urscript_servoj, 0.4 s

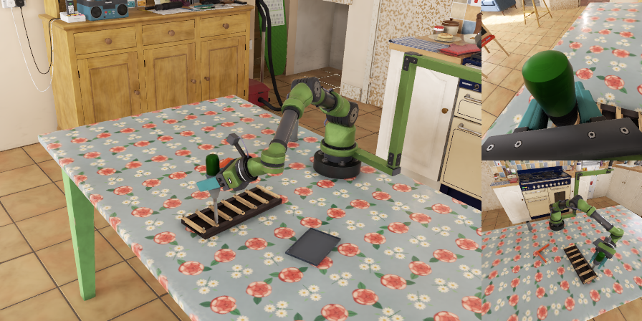R joints -17 57 19 59 -110 101 -100, 601 78 157, 42 -77 -48, -86 -50 4, 42. Camera 1245 1129 814, -53 -73 -43, -82 58 2
servoj([-0.2899, 0.9980, 0.3308, 1.0281, -1.9195, 1.7553, -1.7516])
rq_move(140)

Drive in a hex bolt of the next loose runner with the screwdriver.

servoj([-0.2879, 1.0017, 0.3314, 1.0370, -1.9180, 1.7505, -1.7407])
rq_move(167)
